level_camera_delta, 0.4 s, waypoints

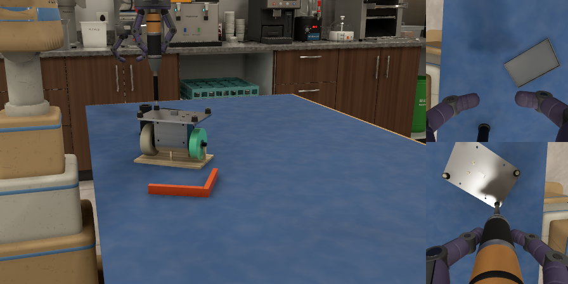R -154 91 1230, 0 100 2, -99 0 -16, 29, tips 0 -23 146, 0 23 146. L -298 179 1685, 1 100 -1, 86 0 51, 39, tips 0 28 130, 0 -28 131. Base. Camera 1139, 0 27 96, 100 0 0

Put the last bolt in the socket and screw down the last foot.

R500504500500500500485t500523491i500466483 L500500500500500500501t500500500i500500500
